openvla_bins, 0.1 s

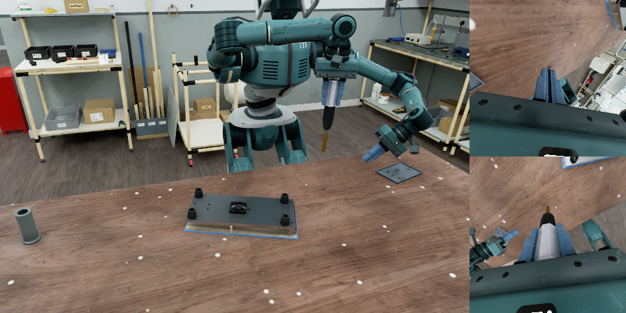R 284 -164 1025, -2 89 46, -100 -4 5, 29. L 463 7 1210, -70 62 36, -72 -58 -39, 2. Base. Camera 656, 1 -88 -47

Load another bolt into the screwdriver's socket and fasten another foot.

128 128 128 128 128 128 0 116 129 122 106 139 148 10 128 128 128
